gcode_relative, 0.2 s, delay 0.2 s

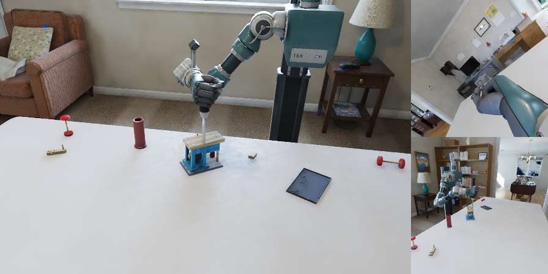R 535 -263 296, 35 93 -8, 93 -35 7, 0, tips 36 65 102, 20 41 65, 5 39 66, -10 34 66, -22 30 63. Base. Camera 1397 -197 662, -85 -12 -51, -15 99 1

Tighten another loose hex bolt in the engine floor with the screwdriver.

G91 G1 X0.3 Y-0.1 Z-1.3
